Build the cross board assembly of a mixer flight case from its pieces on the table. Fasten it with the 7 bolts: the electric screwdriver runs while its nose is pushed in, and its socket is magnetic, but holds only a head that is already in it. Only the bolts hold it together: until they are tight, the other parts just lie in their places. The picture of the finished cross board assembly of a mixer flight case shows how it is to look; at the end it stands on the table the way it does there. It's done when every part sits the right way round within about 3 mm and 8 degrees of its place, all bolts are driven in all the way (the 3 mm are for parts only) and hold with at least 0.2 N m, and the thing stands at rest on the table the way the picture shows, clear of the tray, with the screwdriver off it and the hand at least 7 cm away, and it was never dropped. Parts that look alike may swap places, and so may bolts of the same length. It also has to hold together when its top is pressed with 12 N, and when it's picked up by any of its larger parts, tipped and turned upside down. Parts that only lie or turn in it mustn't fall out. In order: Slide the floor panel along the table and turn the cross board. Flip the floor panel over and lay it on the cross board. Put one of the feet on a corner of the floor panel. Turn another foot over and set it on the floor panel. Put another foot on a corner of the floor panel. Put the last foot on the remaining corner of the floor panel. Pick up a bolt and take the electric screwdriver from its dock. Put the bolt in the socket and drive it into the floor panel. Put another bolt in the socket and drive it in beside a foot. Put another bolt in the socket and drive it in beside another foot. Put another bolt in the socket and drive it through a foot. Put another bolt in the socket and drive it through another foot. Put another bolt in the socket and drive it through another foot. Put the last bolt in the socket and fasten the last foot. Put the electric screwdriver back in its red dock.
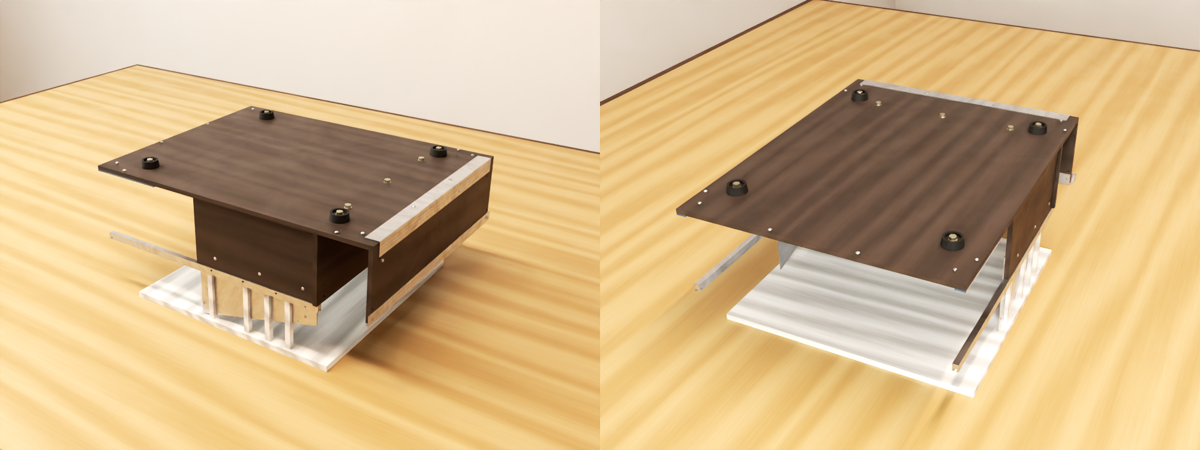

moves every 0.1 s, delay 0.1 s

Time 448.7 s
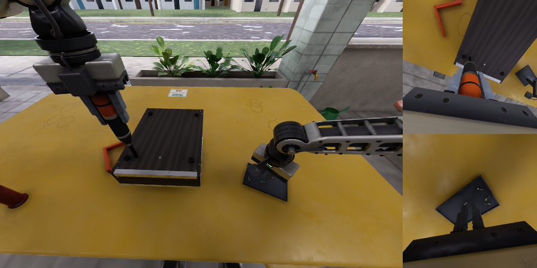C545 R554611307508599507436500576010e613531280 L450549310500600501599500516034e387509277 E500545

R500499500500519500500
R500500499500518500500
R500500499500518500500
R500500500500519500500
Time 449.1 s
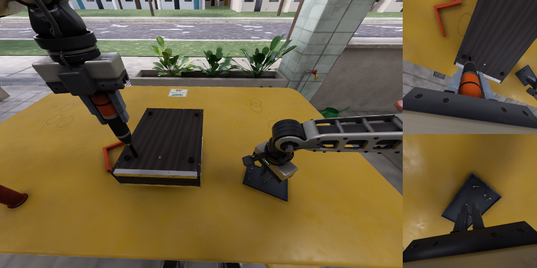C545 R554610307509599505456500590010e612531280 L450549310500600501599500516034e388508277 E500545

R500500500500519500500
R500500500500518500500
R500501500500518500500
R500501499500519500500
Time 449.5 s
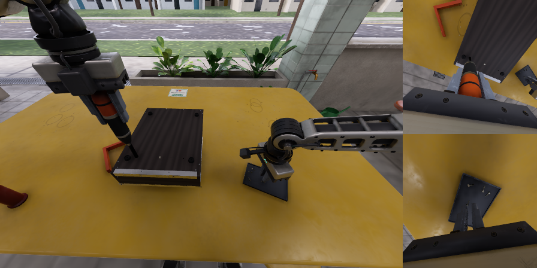C545 R554610307510599501487500599010e612532281 L450549310500600501599500516034e388508277 E500545

R500500499500519500500
R500499500500519500500e499498501
R500500500500518500500 Le500504500
R500500499500518500500e500500500
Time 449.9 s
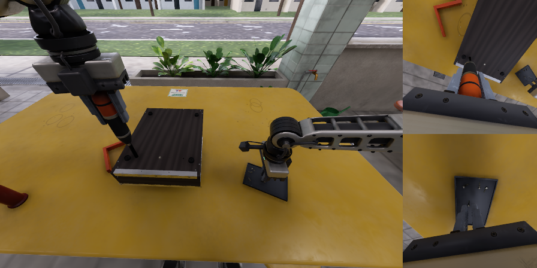C545 R554611307510599498515500599010e612533281 L450549310500600501599500516034e387509277 E500545

R500500499500519500500
R500500500500519500500
R500502499500518500500
R500500500500518500500
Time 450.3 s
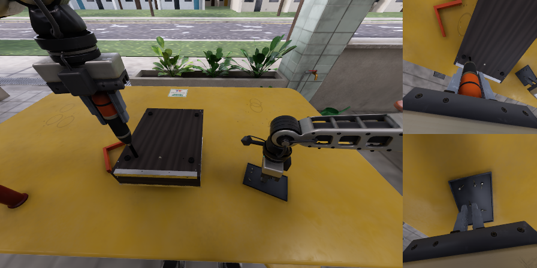C545 R554611307510599495542500591010e612533281 L450549310500600501599500516034e388509277 E500545

R499500500500519500500
R499500500500519500500
R500500500500518500500
R500500500500518500500
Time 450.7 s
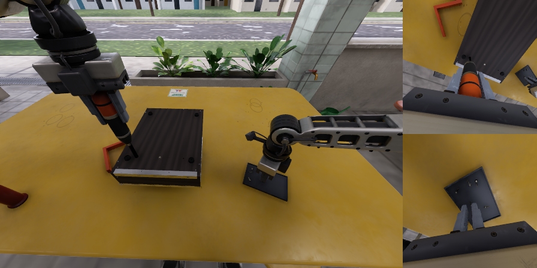C545 R554611306508599493566500575010e612534281 L450549310500600501599500516034e388509277 E500545

R500501499500519500500
R500500499500519500500e501498499
R499500500500518500500
R498500500500518500500
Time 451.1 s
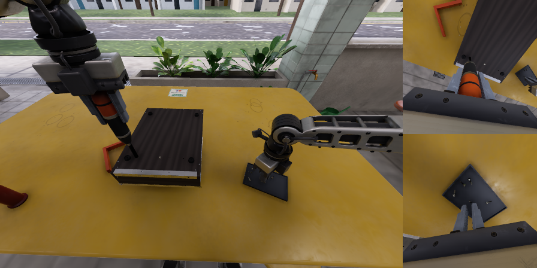C545 R554610306506599491584500554010e612534280 L450549310500600501599500516034e388509277 E500545

R499500500500519500500
R500500500500519500500
R500500500500519500500
R499501500500518500500
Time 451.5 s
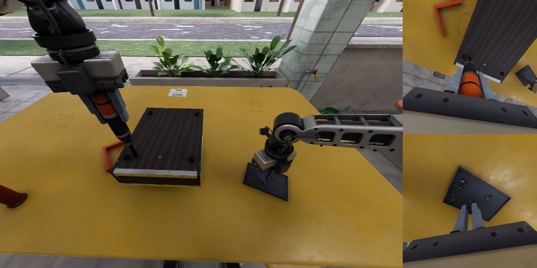C545 R554610306503599490596500528010e613534279 L450549310500600501599500516034e388508277 E500545

R499501500500518500500
R499500500500519500500
R500499500500519500500
R500500500500518500500
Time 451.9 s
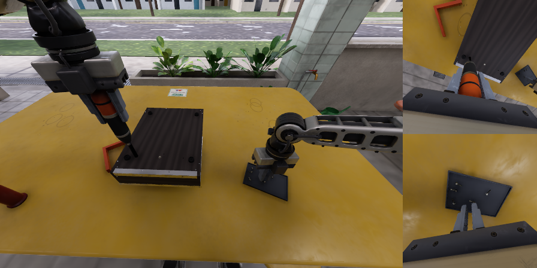C545 R553610306500599489600500500010e614535278 L450549310500600501599500516034e388508277 E500545

R499500500500518500500e502498498
R499500500500519500500
R499500500500519500500
R500500500500518500500
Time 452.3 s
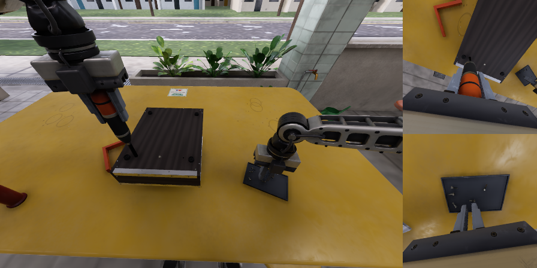C545 R553610306497599490596500473010e615534277 L450548310500600500599500516034e388508277 E500545

R500500501500518500500
R500500501500519500500
R499500500500519500500
R499500500500518500500
